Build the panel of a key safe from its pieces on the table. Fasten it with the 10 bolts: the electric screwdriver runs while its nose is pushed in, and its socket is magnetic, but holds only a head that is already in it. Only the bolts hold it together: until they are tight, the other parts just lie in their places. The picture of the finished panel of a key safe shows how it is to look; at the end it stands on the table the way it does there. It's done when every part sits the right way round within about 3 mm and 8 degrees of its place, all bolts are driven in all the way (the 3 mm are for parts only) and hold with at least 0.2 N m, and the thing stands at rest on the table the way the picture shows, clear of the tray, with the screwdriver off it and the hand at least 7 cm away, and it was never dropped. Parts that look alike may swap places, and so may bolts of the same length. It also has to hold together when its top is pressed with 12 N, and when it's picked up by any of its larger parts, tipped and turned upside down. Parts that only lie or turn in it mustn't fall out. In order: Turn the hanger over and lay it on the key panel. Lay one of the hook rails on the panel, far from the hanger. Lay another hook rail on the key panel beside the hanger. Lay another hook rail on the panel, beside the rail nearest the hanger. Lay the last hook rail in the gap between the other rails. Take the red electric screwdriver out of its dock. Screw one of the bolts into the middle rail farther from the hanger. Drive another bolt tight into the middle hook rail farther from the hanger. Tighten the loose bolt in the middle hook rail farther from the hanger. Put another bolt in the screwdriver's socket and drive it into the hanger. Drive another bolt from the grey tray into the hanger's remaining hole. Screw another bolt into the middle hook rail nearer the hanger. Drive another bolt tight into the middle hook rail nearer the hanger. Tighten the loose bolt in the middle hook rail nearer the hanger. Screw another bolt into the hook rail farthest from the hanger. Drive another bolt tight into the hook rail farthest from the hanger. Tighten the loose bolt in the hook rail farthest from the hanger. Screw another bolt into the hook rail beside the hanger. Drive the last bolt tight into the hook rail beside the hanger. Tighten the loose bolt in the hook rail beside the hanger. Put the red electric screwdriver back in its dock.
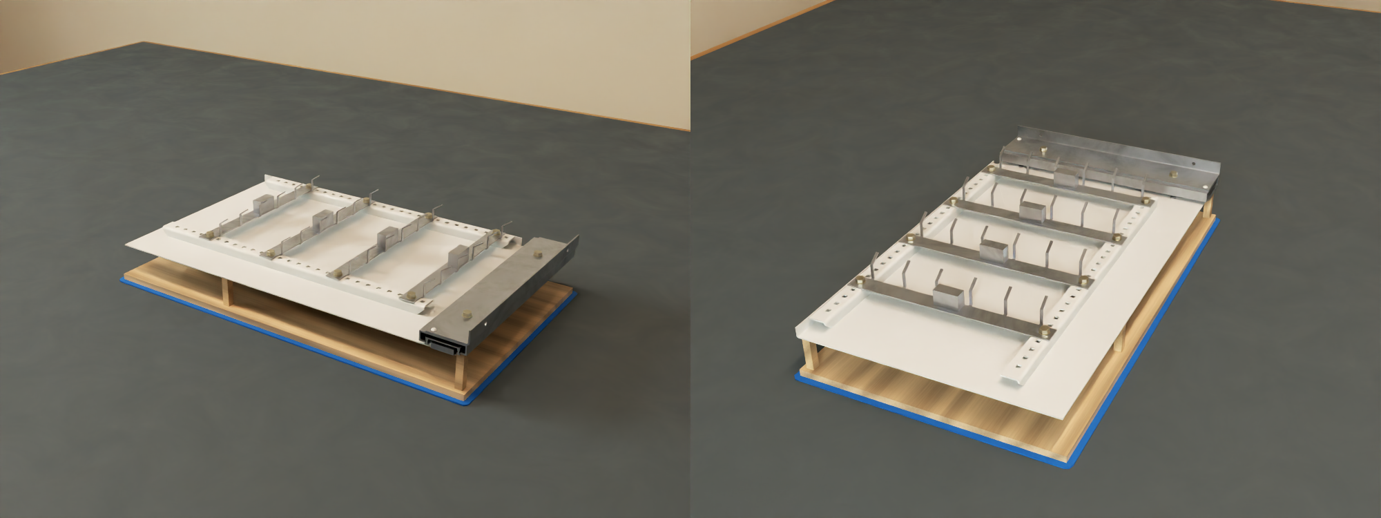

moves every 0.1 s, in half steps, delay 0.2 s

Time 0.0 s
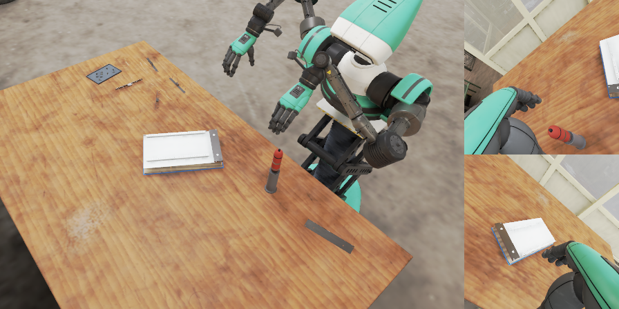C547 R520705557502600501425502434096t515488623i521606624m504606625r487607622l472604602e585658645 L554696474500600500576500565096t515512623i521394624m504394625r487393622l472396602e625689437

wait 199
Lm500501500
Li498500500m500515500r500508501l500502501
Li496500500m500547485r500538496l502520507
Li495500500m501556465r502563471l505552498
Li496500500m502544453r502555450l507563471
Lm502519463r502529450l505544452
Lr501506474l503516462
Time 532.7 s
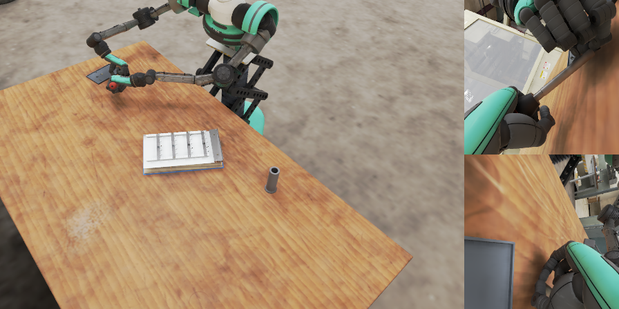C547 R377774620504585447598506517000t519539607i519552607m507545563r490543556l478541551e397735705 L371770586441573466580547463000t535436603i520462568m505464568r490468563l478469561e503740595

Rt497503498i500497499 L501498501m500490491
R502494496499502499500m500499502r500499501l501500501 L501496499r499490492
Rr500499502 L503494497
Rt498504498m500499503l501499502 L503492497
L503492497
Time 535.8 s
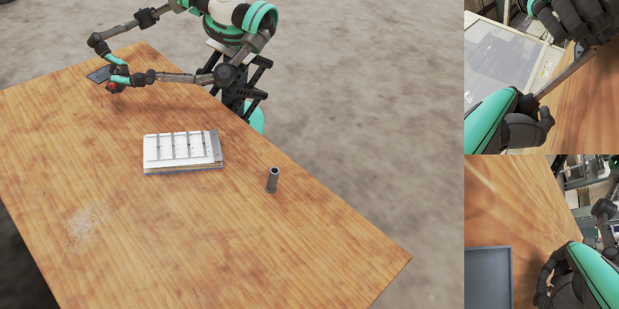C547 R377774619504583445600500508000t517541606i519551607m507543570r490541563l479539557e397736707 L372767582441573465580546462000t535436603i520462567m506464568r491468563l478469561e504738592

hold
hold
hold
Lr499491491
hold
Lr498491491
Rr500500501
hold
Li501492489
Ll501491488
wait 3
Lm500490491
hold
hold
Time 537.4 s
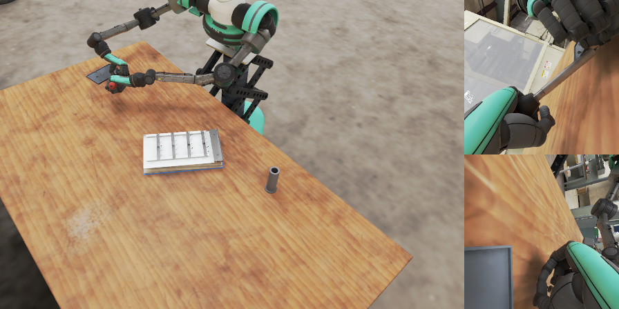C547 R377774619504583445600500508000t517541606i519551607m507543570r490541563l479539557e397736707 L372767582441573465580546462000t535436603i520462567m506464567r491468563l478469561e504738592

Lr499490492
hold
hold
hold
Ll500492488
hold
hold
Lm499490492
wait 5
Lr499491491
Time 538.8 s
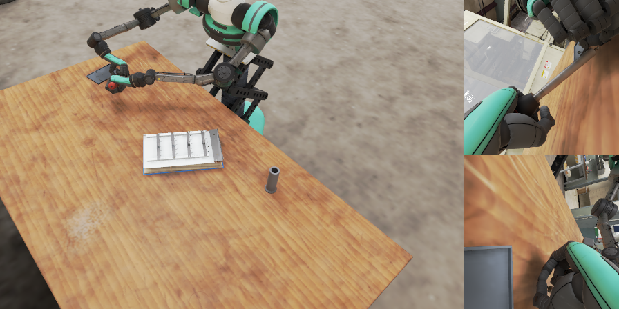C547 R377774619504583445600500508000t517541606i519551607m507543570r490541563l479539557e397736707 L372767582441573465580546462000t535436603i520462567m505464568r491468563l478469561e504738592

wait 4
Ri500500499l500500501 L501496499m500490492
R498494504t500499500i500502500m499500502 L503494492
R497490508500504500500t500496500i499506500r500500502l500500502 L509488481499500499500
R494486514503516500500t500494500i499508501m500500502 L524480461
R488486517507526499500m500500502l500500502 L542472445496500498500
R482486516510536499500m500500502r500499501 L559468431494500497500
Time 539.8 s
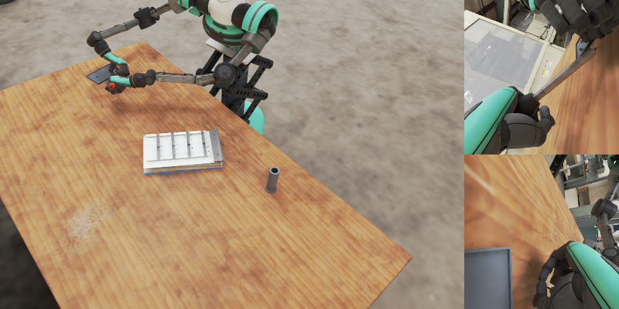C547 R377773620503584445600500506000t517539606i519554607m506543572r490541564l478539558e397736708 L373765579442573464580546462000t535436603i520462567m505464568r491468563l478469561e504737591

R481488515510544499500 L568466429494500497500e563472441
R480490513510546496500l501500500 L573468429496498496500
R480492511509546495500 L575468430494498497500
R478494509509546495500 L575468430493500496500
R478496509509548495500 L575468428493500496500
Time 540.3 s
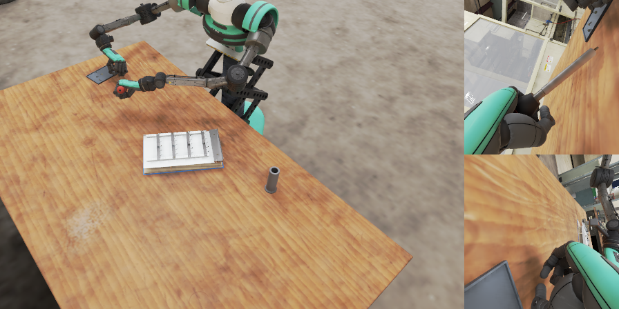C547 R372771624489588453597500475001t517535606i518559608m506543574r490540566l478539559e397735717 L386759564443572461581543461000t535436603i520462567m505464568r491468563l478469561e517732578

R479496506509548495500e499484531 L575466428493500496500
R479496506507546493500 L573464426490498495500
R477494508507546493500 L573464426488498492500e560460477
R478492509506546492500 L573466426485498492500
R478492509506546492500 L572466427483498494500
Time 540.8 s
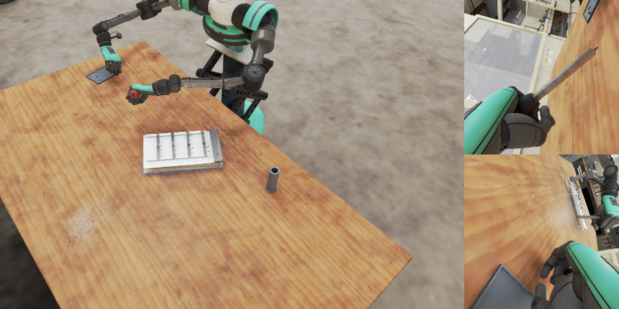C547 R366770626477592468579498439002t517535606i518559608m506543574r490540566l479539559e397732725 L405751545445571455583538458000t535436603i520462567m505464568r491468563l478469561e534724569

R478494509505546490500 L572470427480498494500
R477496508503546489500 L569466427476498492500
R476494509503546489500 L569466427475498491500i500492489e545474496
R474492510503546489500 L572468430473496492500
R474494510502548490500 L575470430471496492500m500490491
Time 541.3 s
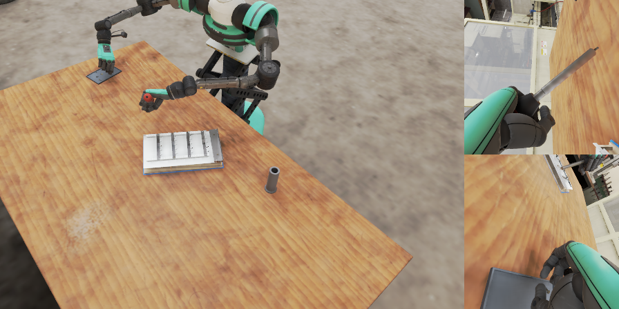C547 R360769629475596484544496410002t517535606i518559608m506543574r490540566l479539559e398729730 L425742524450564441585524454000t535436603i520462567m505464568r491468563l478469561e548717566

R476494509502548490500 L573472432468496492500
R476496509500546489500 L570470432465498492500
R473494509499546490500 L569472433462498494500
R473496509498546489500 L572472433461496496500e542488507
R476494509496546490500 L573472432462496497500
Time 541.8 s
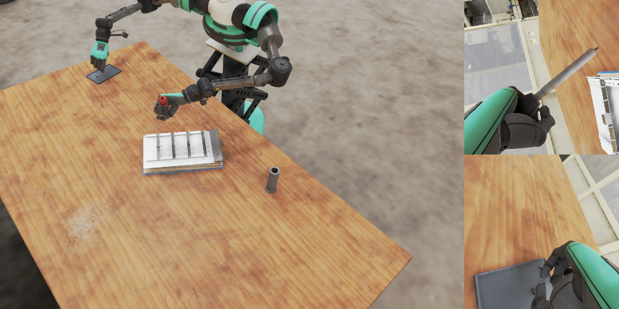C547 R353768631481598495504495400002t517535606i518559608m506543574r490540566l479539559e397726733 L443734506455547424587505452000t535436603i520462567m506464567r491468563l478469561e559713566

R474494510496548490500 L572470430462496497500r499490492
R476496512496548490500 L567474432463496499500m500490492
R476494512495546491500 L559478437466498499500
R478496512495542491500 L546488452475498499500
R481496509496540493500 L528500471483498499500i501492489
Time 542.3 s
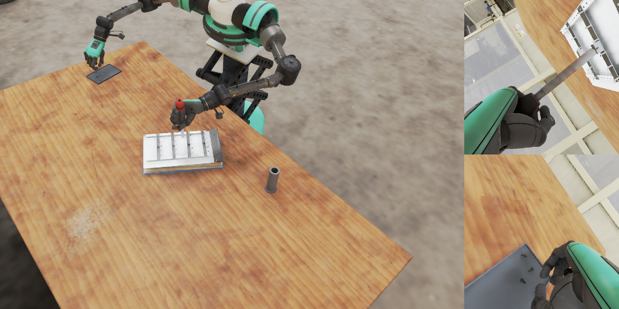C547 R347767634489599498463494407002t517535606i518559608m506543574r490540566l479539559e398725734 L460727488459520411589488456000t535436603i520462567m506464567r491468563l478469561e569712569

R483498508495534494500 L512510489
R486496505496524496500 L503514497
R493498504499512499500
Lm499490492
L501498501
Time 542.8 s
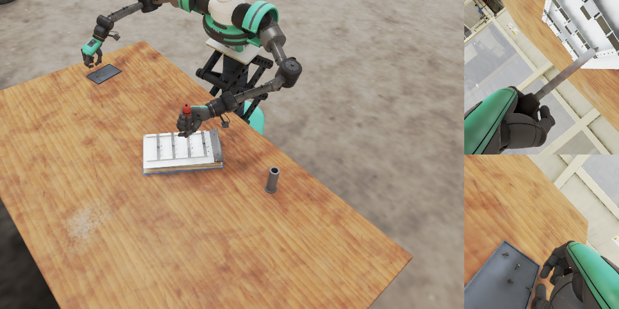C547 R342766636494600496438493422002t517535606i518559608m506543574r490540566l479539559e398726734 L465728483459511409589483458000t535436603i520462567m506464568r491468563l478469561e571716570

R500498500500500500500
hold
hold
R501500501
Lr498491491
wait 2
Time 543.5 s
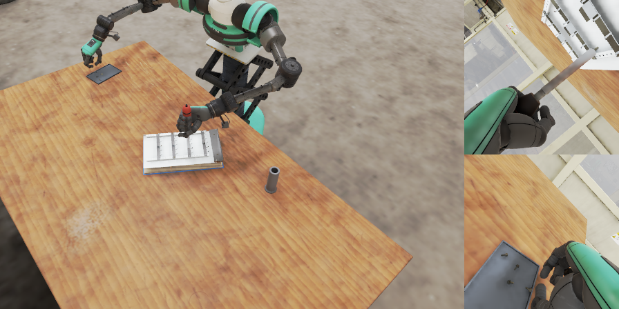C547 R343766636493600497438493422002t517535606i518559608m506543574r490540566l479539559e398726733 L465728483460511409589483458000t535436603i520462567m505464568r491468563l478469561e571716570

L502498496
L505498485
L507500475
L507500472
L504504477
L505508487
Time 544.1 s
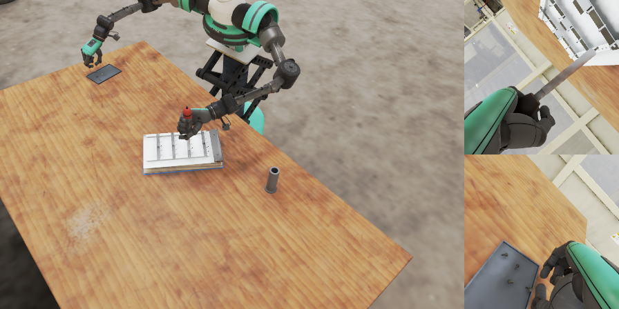C547 R343766636493600497438493422002t517535606i518559608m506543574r490540566l479539559e398726733 L466728479460511409589483458000t535436603i520462567m505464568r490468563l478469561e569718570

L503514497r499490492
L501512501m500490492
L500510503
hold
hold
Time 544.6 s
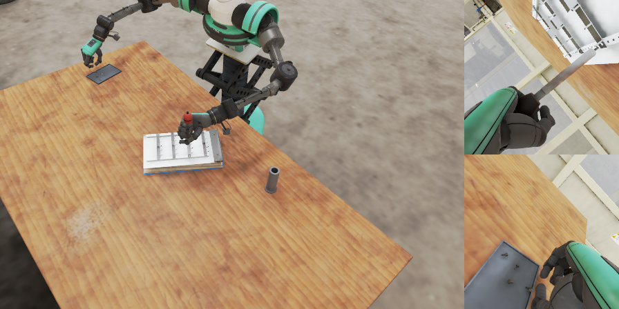C547 R343766636493600497438493422002t517535606i518559608m506543574r490540566l479539559e398726733 L467731477459511409589483458000t535436603i520462567m505464568r491468563l478469561e566721570

hold
Lr499491491
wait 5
L500500500
L501502499m500490491
L500504500
L501504501
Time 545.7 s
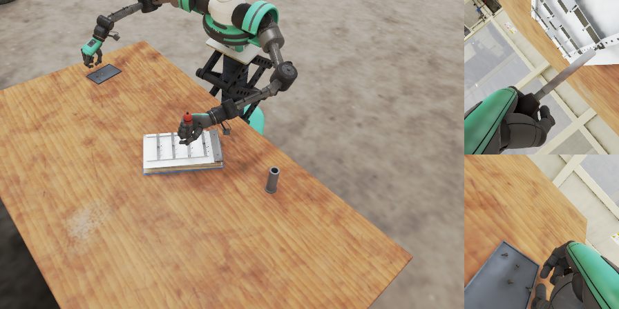C547 R343766636493600497438493422002t517535606i518559608m506543574r490540566l479539559e398726733 L467732477460511409589483458000t535436603i520462567m505464568r491468563l478469561e566721570

L501504501e501498499
L501502501
L501502501
L503500503m500490492r499490492
L506498503
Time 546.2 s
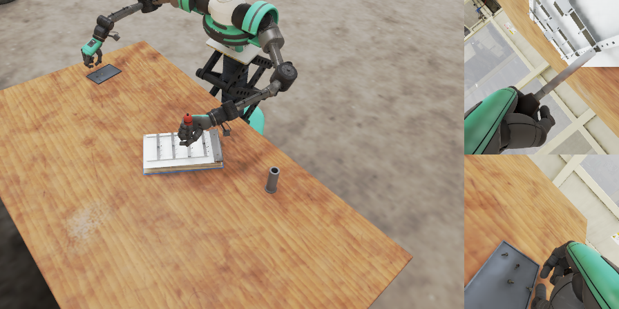C547 R343766636493600497438493422002t517535606i518559608m506543574r490540566l479539559e398726733 L467733477459511409589483458000t535436603i520462567m506464567r491468563l478469561e566721570

hold
hold
hold
hold
hold
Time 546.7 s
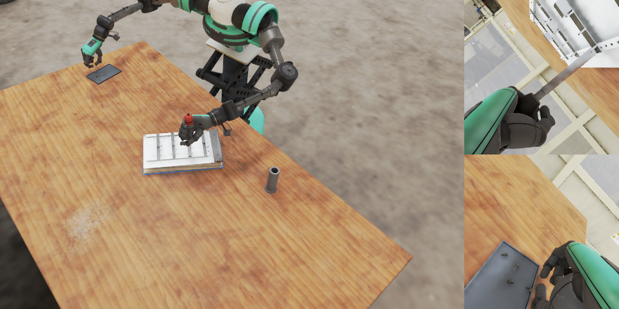C547 R343766636493600497438493422002t517535606i518559608m506543574r490540566l479539559e398726733 L467733477460511409589483458000t535436603i520462567m506464568r491468563l478469561e567721570

L500500500m499490492
L500502500
Ll500491488
L500502500
L499502499
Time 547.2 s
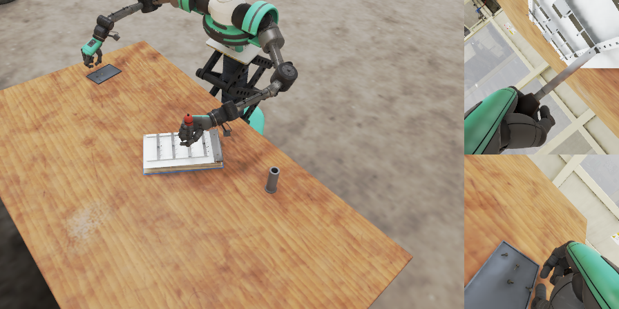C547 R343766636493600497438493422002t517535606i518559608m506543574r490540566l479539559e398726733 L467734477460511409589483458000t535436603i520462567m505464568r491468563l478469561e567722570

L497502497
L499502496
L502500496
L504500499
L506500503r499491491
